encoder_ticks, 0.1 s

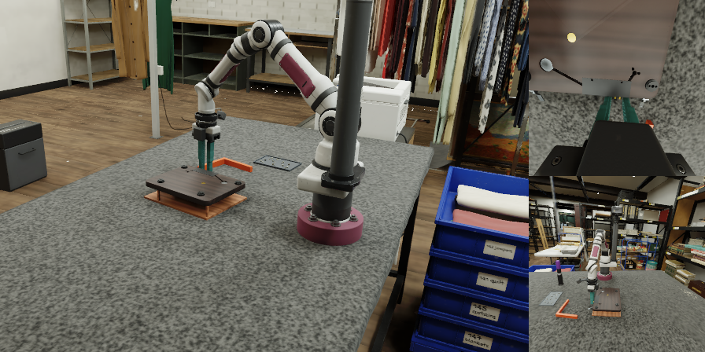R joints 15 46 90 -13 51 -109, 440 -118 58, 1 1 -100, 98 -18 1, 20. Camera -286 1144 587, 36 -86 -36, -92 -40 4
2223,2566,3069,1903,2633,811,20

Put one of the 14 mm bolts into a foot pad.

2223,2563,3069,1902,2637,810,20
